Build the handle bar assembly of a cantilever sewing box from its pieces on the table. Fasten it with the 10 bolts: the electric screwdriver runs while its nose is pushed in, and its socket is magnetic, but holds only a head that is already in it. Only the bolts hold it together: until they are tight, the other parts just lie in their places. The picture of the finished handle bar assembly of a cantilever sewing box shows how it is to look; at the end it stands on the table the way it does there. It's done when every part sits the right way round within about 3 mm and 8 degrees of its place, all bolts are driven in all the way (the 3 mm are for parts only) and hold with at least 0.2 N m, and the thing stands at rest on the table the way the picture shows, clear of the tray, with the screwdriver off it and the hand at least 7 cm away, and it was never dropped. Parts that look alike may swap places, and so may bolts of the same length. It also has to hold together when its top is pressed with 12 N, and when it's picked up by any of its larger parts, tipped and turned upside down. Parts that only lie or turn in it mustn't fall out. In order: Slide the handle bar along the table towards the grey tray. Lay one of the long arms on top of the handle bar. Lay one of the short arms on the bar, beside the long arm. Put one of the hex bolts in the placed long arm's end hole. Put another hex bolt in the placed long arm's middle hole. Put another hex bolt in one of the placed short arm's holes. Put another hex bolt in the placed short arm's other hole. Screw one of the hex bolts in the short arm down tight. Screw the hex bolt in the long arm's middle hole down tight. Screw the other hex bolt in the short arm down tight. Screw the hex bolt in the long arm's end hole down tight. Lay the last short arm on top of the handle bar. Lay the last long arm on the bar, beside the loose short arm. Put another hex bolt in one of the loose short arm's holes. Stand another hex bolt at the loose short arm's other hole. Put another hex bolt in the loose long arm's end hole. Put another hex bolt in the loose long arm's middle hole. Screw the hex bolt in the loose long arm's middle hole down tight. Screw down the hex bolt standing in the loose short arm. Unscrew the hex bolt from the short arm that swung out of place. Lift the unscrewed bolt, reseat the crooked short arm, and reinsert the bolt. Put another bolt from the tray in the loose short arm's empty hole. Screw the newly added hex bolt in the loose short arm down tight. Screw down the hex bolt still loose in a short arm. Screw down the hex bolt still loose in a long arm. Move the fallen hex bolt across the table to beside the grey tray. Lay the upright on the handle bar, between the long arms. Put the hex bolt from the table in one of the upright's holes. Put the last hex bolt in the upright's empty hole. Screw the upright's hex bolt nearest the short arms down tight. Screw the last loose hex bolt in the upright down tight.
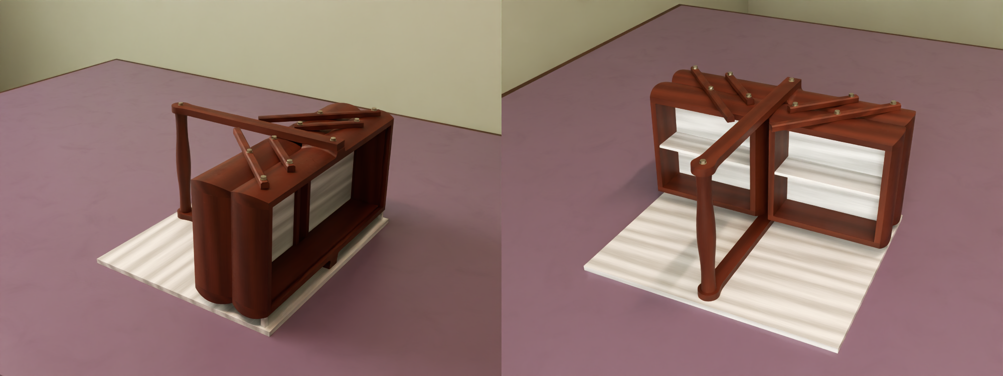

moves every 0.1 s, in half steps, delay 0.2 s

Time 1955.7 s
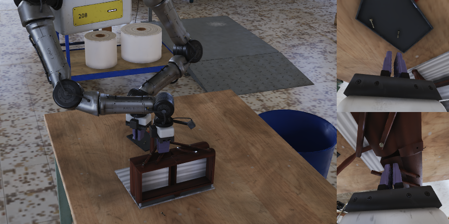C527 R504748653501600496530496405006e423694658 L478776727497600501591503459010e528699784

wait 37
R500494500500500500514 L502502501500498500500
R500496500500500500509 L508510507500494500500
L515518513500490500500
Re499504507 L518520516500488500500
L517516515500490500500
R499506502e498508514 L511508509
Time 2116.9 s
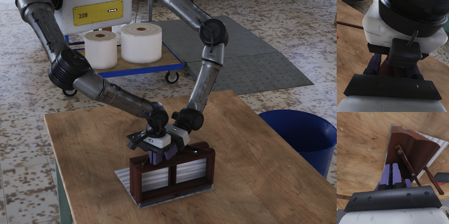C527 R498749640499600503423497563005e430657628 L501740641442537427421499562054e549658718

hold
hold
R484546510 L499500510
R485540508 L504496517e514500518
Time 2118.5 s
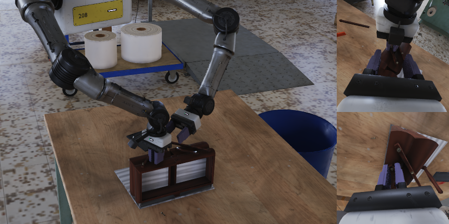C527 R498748640497600503422496563012e430656628 L512732655442537427421499562054e562651734

hold
hold
hold
hold
R500502500
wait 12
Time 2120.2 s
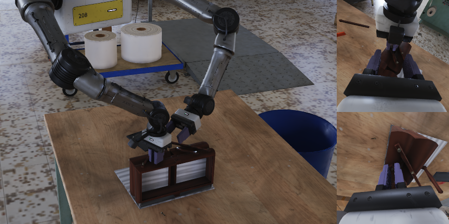C527 R498748640497600503423496563012e430656628 L512732655442537427421499562054e562651733

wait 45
R500492500 L498496509500494500500e509512529
R498480499500500500506e498482490 L496490520500486500500
R499480504500492500500 L496488529500480500500
R502490507500482500500 L496486526500480500500
R502496510500476500500 L495488527500482500500e501542578
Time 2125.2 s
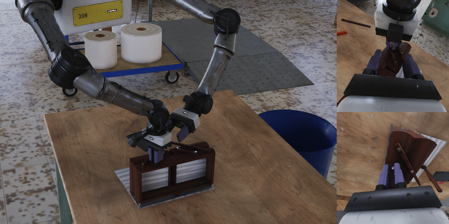C527 R498745640497600503421496561012e430654626 L511730659449537422416499554054e564656744

R502494510500476500500 L493488526500482500500e495544578
R503494508500476500500 L494486524499480502500e490540571
R505496510500472500500 L490484526497480500500
R507498517501462498500 L485486526498476499500
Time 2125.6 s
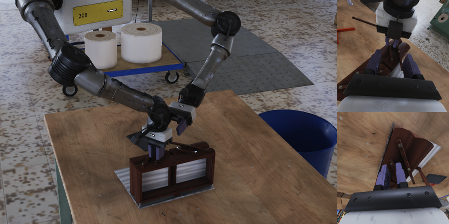C527 R498744642497600502413496548018e431653626 L510728664459537417410499543054e563665761

R507498519500452500500 L480488525500470500500
R507500519500448500500 L479490527500468500500
R509500524500440500500e517492507 L466490526500462500500
R509502532500422500500 L445488523500448500500
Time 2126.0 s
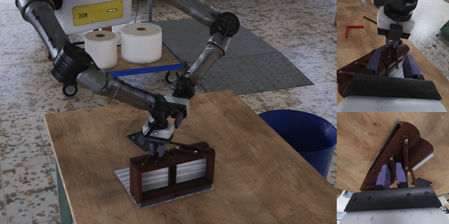C527 R499743645496600501401496514018e433652627 L506725670479537409402499522054e563665762

R511500533500412500500 L429488520500438500500
R509502535500414500500e525492514 L422492522500436500500
R509502529500424500500 L438494534500446500500
R507500522500438500500 L472496553500466500500
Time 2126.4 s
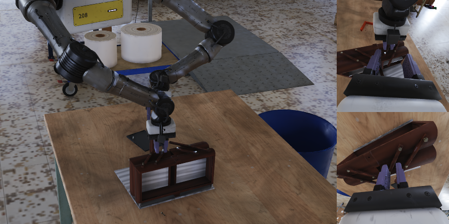C527 R501744651496600499411496455018e438651630 L492723676518537409402499480054e552680757

R507500517500454500500 L503500564500482500500e491516535
R508500512500470500500 L512500562
R505500504500484500500 L511500547500496500500
L506502529
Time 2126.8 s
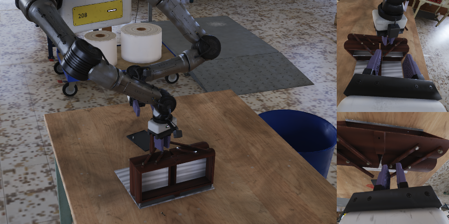C527 R502744655497600498433496426018e441650632 L489722688533538414407499464054e547686763

L502502515
hold
R500500500
hold
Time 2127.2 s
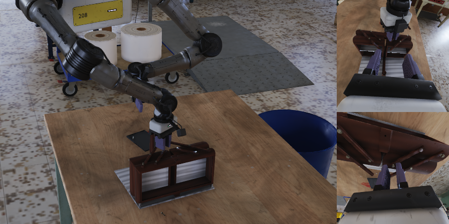C527 R502744655497600498435496424018e441650632 L490723692534538414407500463054e548686766

hold
L500500500
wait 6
R500502500500488500503
R500504500500456500500
R500506500500428500500
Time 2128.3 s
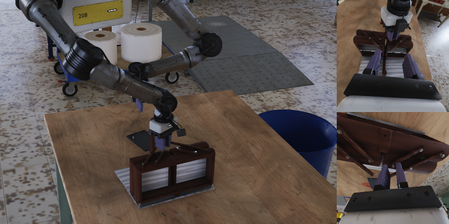C527 R502744655497600497437496422018e441650632 L490723692534538414407499463054e548686766

R500506500500416500495e510492504
R500506500500414500500
R501504498500414500500
R500506500500426500490
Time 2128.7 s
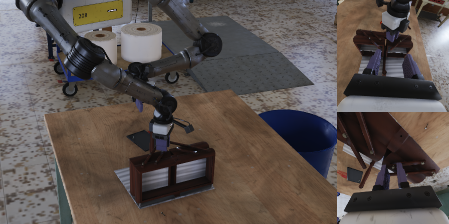C527 R503745654499600496499496400021e442650632 L490723692534538414407500463054e548686766

R500510500500458500494
R500512500500486500500
R498508499
R498504499
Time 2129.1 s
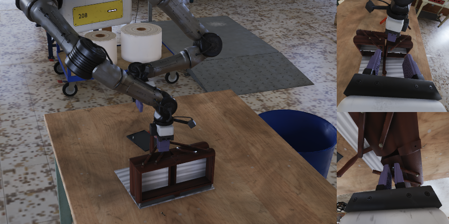C527 R504747653500600496527496404012e442651633 L490723692534538414407500463054e548686766

hold
hold
hold
R500500500500500500488
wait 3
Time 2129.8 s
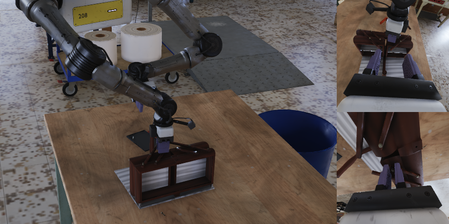C527 R503748653501600496526496404012e442651633 L490723692534538414407500463054e548686766

hold
hold
hold
hold
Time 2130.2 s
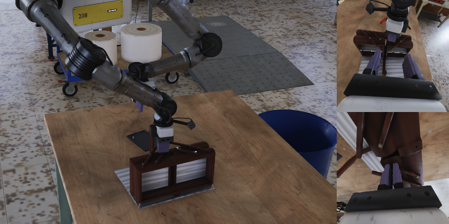C527 R503748653501600496526496404006e442651633 L490723692534538414407500463054e548686766

hold
hold
hold
hold
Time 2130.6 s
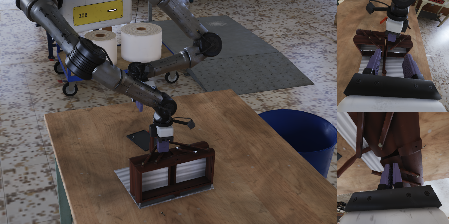C527 R503748653501600496526496404006e442651633 L490723692534538414407500463054e548686766

R500500500500502500500
R500500500500536500500e502498501
R500502500500584500500
R502502501500610500500
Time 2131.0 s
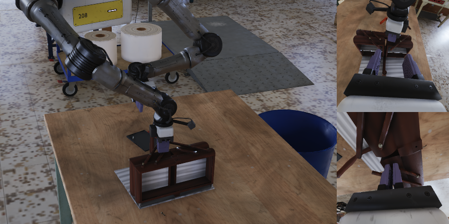C527 R503748653500600496516496401006e442651633 L490723692534538414407500463054e548686766

R502500501500618500500e493510499
R502500501500620500500
R502500501500620500500e493510499
R502500501500618500500
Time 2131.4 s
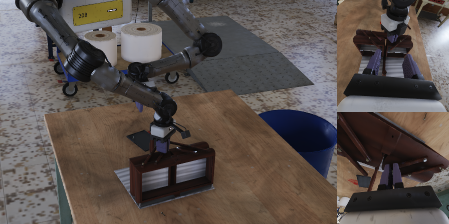C527 R502748655496600498435496424006e441653633 L490723692534538414407499463054e548686766

R502500501500618500500
R500500500500620500500e490512499
R501500498498620499500
R501500498500620500500
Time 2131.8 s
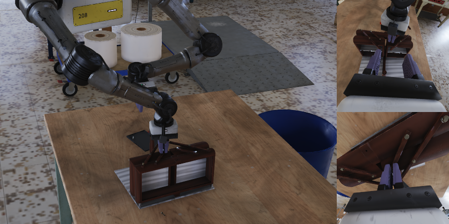C527 R502748656496600501400496503006e439656633 L490723692534538414407499463054e548686766

R501500498500620500500e490514499
R501500498498620499500
R500500500498618499500
R500500500501618498500e489516504
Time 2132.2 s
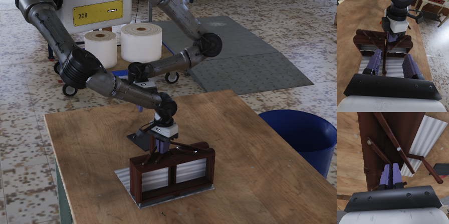C527 R504748657498600504440496580006e437659633 L490723692534538414407499463054e548686766

R500500500500618500500
R500500500500620500500
R500500500500620500500
R500500500500618500500e489520504
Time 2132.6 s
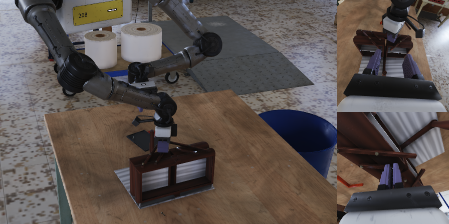C527 R506748656503600504536496593006e434664634 L490723692534538414407500463054e548685766

R500500500500618500500
R500500500500620500500
R502500501501620498500e486522509
R502500501501620498500
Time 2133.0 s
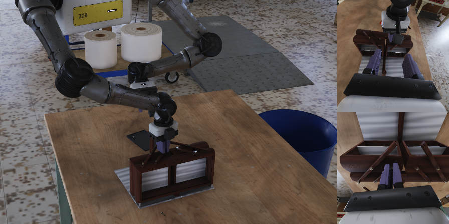C527 R506748655504600501591496541006e431669636 L490723692534538414407499463054e548686766

R502500501500620500500
R502500501500618500500e488524514
R500500500500616500514
R500500500500548500504
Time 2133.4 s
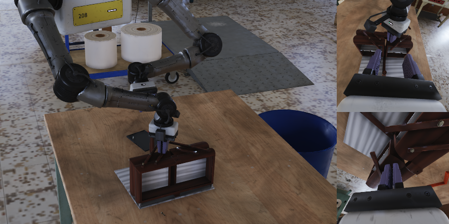C527 R505748653503600498589496454006e429674639 L490723692534538414407500463054e548686766

R500498500500452500500e505488491
R500500500498396499500
R501500498500382500500e512470484
R500500500500382500500
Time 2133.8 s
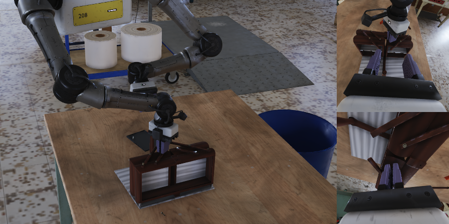C527 R505748654504600498597495478010e429674638 L490723692534538414407499463054e548686766

R501498498500382500500
R500500500502380501500e515474489
R500500500502382501500
R501500498500382500500
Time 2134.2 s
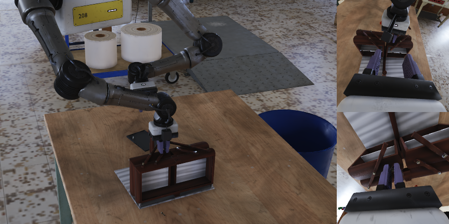C527 R506748655504600502578496562010e432668635 L490723692534538414407499463054e548686766

R500500500500382500500e514476493
R499500502500382500500
R500498500500382500500
R500500500500382500500e513478498
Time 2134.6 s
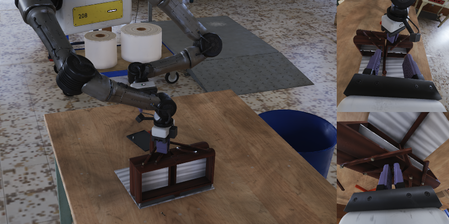C527 R505748656502600504513496599010e434663634 L490723692534538414407500463054e548686766

R500500500500382500500
R500500500500380500500
R500500500500380500500e514482499
R500500500500382500500
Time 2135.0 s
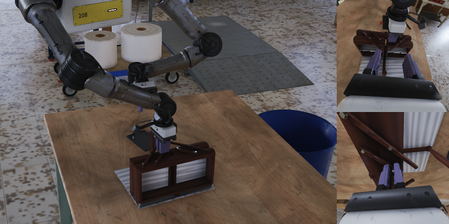C527 R504748657498600504431496572010e437659633 L490723692534538414407500463054e548685766

R500500500500382500500
R499500502500382500500e513484501
R502500501500382500500
R503500500500382500500
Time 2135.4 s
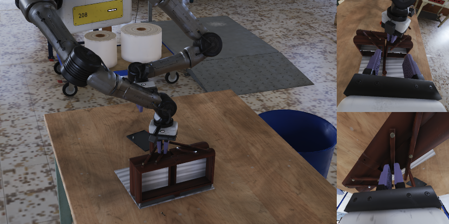C527 R502748656496600501402496481010e439655633 L490723692534538414407499463054e548685766

R500500500500382500500e510486498
R497500500500380500500
R500498500500380500490
R500498500500382500500e509486502
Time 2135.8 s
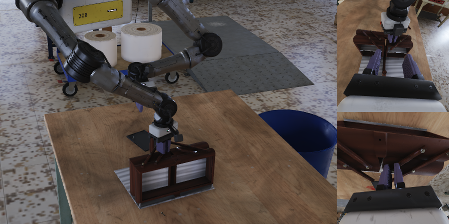C527 R502748654497600497444496417010e441653633 L490723692534538414407499463054e548686766

R500500500500384500500
R500502500500416500500
R500502500500464500500
hold
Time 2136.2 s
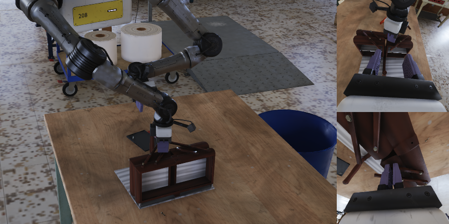C527 R503748653500600496520496402006e443651634 L490723692534538414407500463054e548686766

hold
hold
hold
hold
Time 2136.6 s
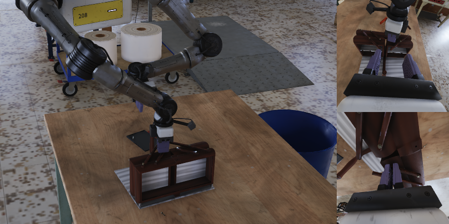C527 R504748653500600496523496403006e443651634 L490723692534538414407499463054e548686766

hold
hold
hold
hold
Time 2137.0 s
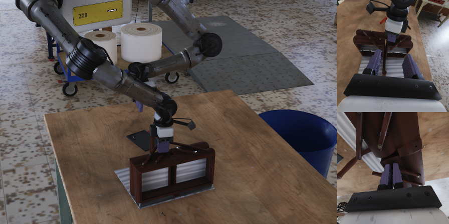C527 R504748653500600496523496403006e443651634 L490723692534538414407499463054e548686766

R500502500500510500500
R500500500500550500500
R500500500500596500500e496504499
R500500500500616500500
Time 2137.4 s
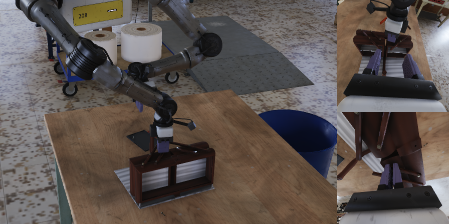C527 R503748654499600496498496400006e442651634 L490723692534538414407500463054e548686766

R502500501500620500500
R502500501498620499500e493510499
R502500501498618499500
R502500501500618500500e493510499
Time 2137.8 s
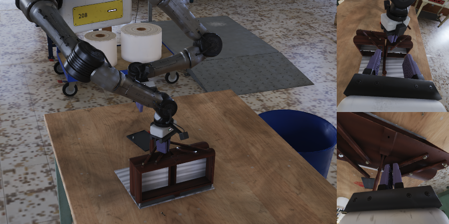C527 R502748655496600498420496440006e441653633 L490723692534538414407499463054e548686766

R502500501501620498500
R500500500500620500500
R500500500500618500500e490512502
R500500500500618500500
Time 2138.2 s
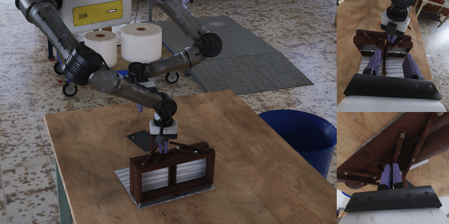C527 R503748656496600501401496514006e439656633 L490723692534538414407499463054e548686766

R500500500501618498500
R500500500501620498500e490516499
R500500500500620500500
R500500500500620500500
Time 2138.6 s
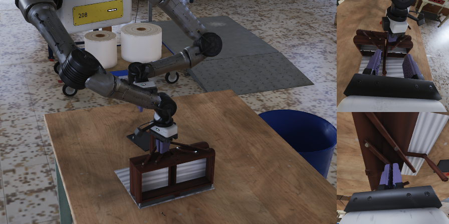C527 R504748657500600504458496591006e436660633 L490723692534538414407499463054e548686766

R500500500500620500500e489518504
R501500498500618500500
R501500498500618500500
R501500498501620498500e488522505
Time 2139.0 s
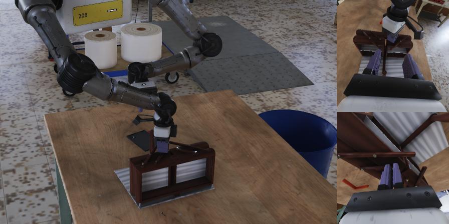C527 R506748656502600503535496594006e434664634 L490723692534538414407499463054e548686766

R500500500501620498500
R500500500500618500500
R500500500500620500500e489522509
R500500500500620500500
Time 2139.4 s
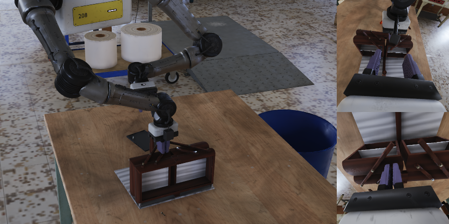C527 R506748654504600500598496521006e431669636 L490723692534538414407499463054e548686766

R500500500500618500500
R500500500500618500500e488526514
R500500500500604500514
R501500498500520500504
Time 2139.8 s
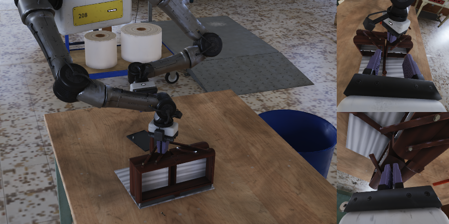C527 R505748653503600497578496438006e428674639 L490723692534538414407500463054e548686766

R501500498500430500500e509482489
R503498500498388499500
R502498501498380499500
R500500503500380500500e516472488
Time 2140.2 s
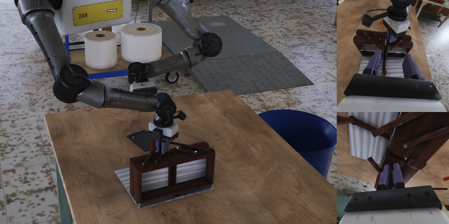C527 R506748653504600498595495470010e429673638 L490723692534538414407499463054e548686766

R500502500500382500500
R501500498500382500500
R499500502500380500500e515474492
R499500502500382500500
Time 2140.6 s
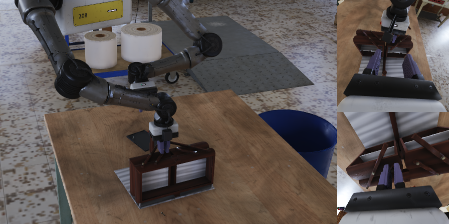C527 R506748655505600502583495556010e432668635 L490723692534538414407499463054e548686766

R501498498500382500500
R500500500499382502500e514478496
R499500502500380500500
R500500500500380500500
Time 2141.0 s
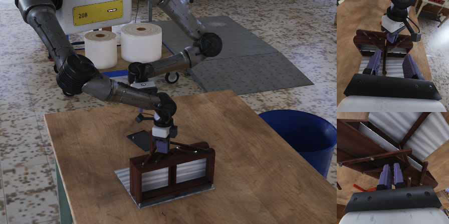C527 R505748657502600504509496600010e435662634 L490723692534538414407500463054e548686766

R500500497500382500500e514480496
R500500500500382500500
R500498500500382500500
R500500500500380500500e513482501
